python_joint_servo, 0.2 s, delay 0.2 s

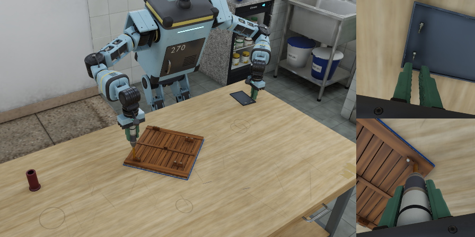R joints 80 71 -62 81 -99 88 7, 480 -543 163, 1 1 -100, 2 -100 -1, 31. L joints 56 66 -65 117 -119 78 -48, 364 336 31, 0 0 -100, -99 12 0, 12. Torso joints 461. Base. Camera 1628 -1096 1143, -67 47 -57, 56 83 3
right.servo_j([1.397, 1.234, -1.081, 1.408, -1.730, 1.532, 0.121])
right.gripper.move(0.031)
left.servo_j([0.985, 1.148, -1.127, 2.039, -2.075, 1.357, -0.830])
left.gripper.move(0.012)
torso.move(0.461)
base.move(0.000, 0.000, 0.000)

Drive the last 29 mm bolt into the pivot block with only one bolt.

right.servo_j([1.394, 1.226, -1.086, 1.398, -1.736, 1.531, 0.119])
right.gripper.move(0.001)
left.servo_j([0.987, 1.146, -1.127, 2.040, -2.075, 1.360, -0.829])
